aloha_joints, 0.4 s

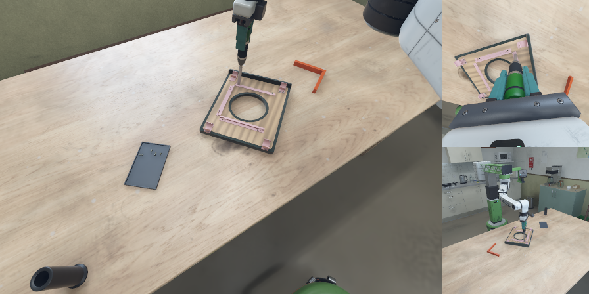R joints 42 89 -95 40 -86 85 -36, 967 -204 194, 3 1 -100, 55 -83 0, 31. Torso joints 401. Base. Head -31 59. Camera 500 160 546, 44 -27 -86, -52 -85 0
[0.731, 1.559, -1.653, 0.690, -1.504, 1.476, -0.627, 0.33, 0.401, 0.000, 0.000, 0.000, -0.546, 1.033]

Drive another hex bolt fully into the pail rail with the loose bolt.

[0.714, 1.550, -1.658, 0.660, -1.504, 1.480, -0.641, 0.00, 0.401, 0.000, 0.000, 0.000, -0.546, 1.033]
